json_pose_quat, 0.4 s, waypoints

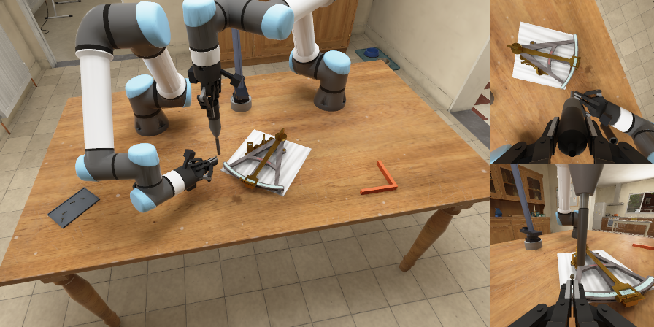R 452 -177 865, -61 77 -21, 78 62 1, 2. L 442 -147 1090, 0 1 -100, 90 -44 0, 37. Camera 1204 -165 1625, -69 10 -72, 17 98 -3
{"right": {"position": [0.452, -0.177, 0.865], "rotation": [0.564, -0.333, -0.703, -0.277], "gripper": 0.002}, "left": {"position": [0.442, -0.147, 1.090], "rotation": [0.003, -0.849, -0.529, -0.003], "gripper": 0.037}}

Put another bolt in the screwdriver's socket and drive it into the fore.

{"right": {"position": [0.455, -0.169, 0.863], "rotation": [0.565, -0.335, -0.700, -0.281], "gripper": 0.000}, "left": {"position": [0.443, -0.147, 1.091], "rotation": [0.005, -0.850, -0.526, -0.004], "gripper": 0.027}}
